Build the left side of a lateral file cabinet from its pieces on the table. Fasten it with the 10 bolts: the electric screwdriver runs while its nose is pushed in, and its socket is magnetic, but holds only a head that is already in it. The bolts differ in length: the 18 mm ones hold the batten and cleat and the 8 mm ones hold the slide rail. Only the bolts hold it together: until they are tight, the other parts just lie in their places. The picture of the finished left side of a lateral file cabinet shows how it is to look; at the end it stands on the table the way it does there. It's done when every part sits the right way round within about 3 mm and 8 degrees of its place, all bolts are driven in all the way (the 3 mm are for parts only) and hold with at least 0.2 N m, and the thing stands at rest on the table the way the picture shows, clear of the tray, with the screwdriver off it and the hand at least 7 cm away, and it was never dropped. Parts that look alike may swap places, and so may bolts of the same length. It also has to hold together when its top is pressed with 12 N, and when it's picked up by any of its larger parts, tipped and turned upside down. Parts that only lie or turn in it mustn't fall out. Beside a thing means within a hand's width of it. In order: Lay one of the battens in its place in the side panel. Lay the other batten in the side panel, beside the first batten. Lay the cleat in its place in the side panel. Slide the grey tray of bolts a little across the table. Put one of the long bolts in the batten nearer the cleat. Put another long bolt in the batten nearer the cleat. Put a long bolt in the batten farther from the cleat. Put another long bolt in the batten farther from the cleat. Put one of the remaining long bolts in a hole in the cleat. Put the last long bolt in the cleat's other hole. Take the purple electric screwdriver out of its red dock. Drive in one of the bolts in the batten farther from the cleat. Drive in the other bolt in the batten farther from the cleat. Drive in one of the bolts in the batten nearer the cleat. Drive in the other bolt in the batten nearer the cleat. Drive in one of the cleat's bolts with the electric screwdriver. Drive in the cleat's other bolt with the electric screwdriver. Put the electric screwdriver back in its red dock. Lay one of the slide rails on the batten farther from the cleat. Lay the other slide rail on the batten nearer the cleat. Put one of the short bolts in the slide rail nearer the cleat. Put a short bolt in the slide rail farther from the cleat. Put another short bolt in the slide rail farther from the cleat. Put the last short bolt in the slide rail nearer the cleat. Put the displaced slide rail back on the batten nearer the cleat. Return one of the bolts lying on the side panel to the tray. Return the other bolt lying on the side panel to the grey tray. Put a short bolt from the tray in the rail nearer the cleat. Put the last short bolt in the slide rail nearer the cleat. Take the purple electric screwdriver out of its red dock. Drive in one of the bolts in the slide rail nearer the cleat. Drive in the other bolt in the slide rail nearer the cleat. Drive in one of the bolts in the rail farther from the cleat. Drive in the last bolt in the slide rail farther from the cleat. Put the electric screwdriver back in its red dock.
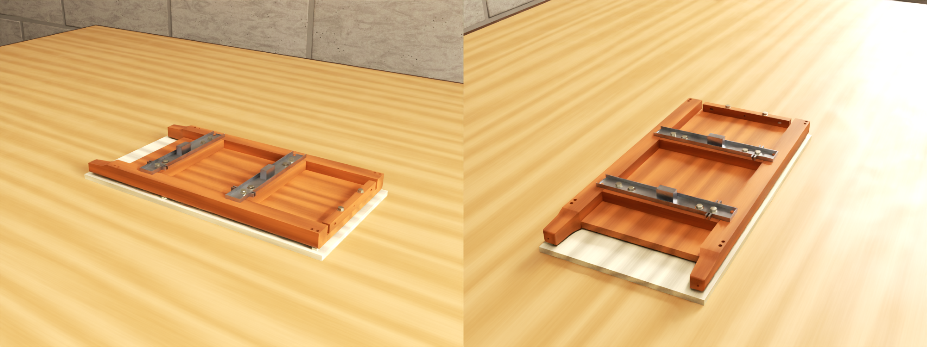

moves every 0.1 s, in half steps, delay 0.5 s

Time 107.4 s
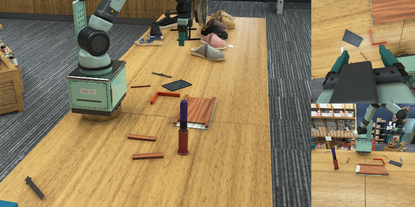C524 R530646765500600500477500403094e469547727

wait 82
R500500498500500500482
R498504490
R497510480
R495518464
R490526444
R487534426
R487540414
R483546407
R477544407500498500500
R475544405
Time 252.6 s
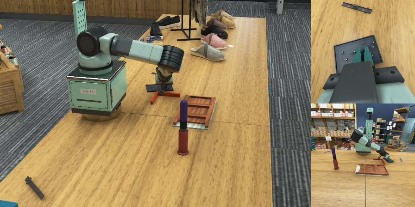C524 R504713783499567574600500501011e510634669

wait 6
R500496500
R500488500
R500478490494502500500
R499472470486504500500
R500472448474504501500
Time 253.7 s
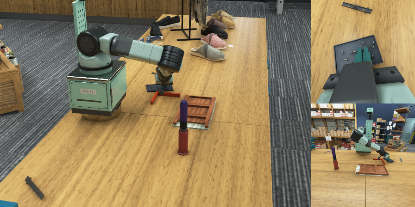C524 R504713783499567574600500501006e510634669

R501482426462506501500
R503490412452508502500e498352548
R507492404448508504500
R519492403446510504500
R531492405444512504500e473378597
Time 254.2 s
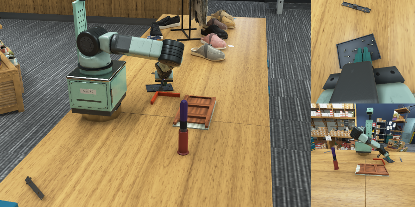C524 R504708777501575567600500499006e511621669

R543492410442512506500e479426575
R547492416442510508500
R553494420442510510500
R563494426442510512500
R568496434446510512500
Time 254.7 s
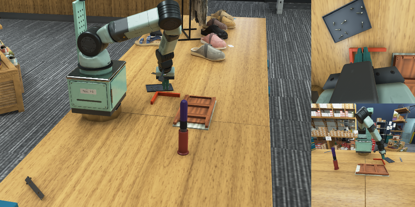C524 R509705752503597525599499490006e507584687

R574496437448510512500e522550543
R570498448454508510500
R563504458460506509500
R543510472472504507500
R520516485486502502500
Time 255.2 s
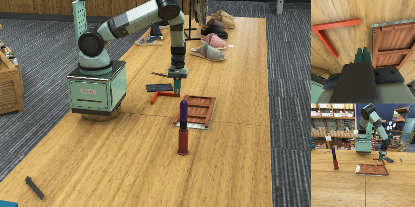C524 R524703731495596474598500480006e508584698

R506514496
R500508500
R500504502
hold
hold
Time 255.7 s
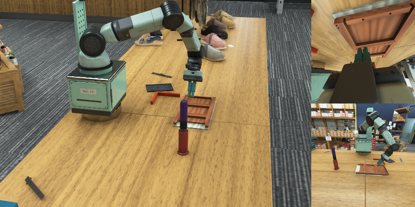C524 R538705722486584448597500475006e512597707

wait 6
R498502498
R498502494
R498502492
R498504492
R498504490
R496504490
